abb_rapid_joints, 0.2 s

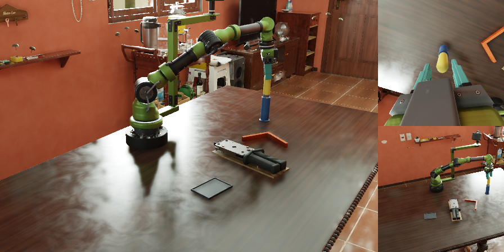R joints -46 52 45 43 -69 105 11, 279 512 217, 7 10 -99, 50 -86 -5, 52. Camera 1021 -1156 658, -54 76 -36, 82 58 1
MoveAbsJ [-45.5,52.1,44.9,43.4,-69.2,104.9,11.5], vmax, fine, tool0;
g_MoveTo 51.7;

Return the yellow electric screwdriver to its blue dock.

MoveAbsJ [-45.8,50.6,44.7,41.9,-69.2,106.0,10.3], vmax, fine, tool0;
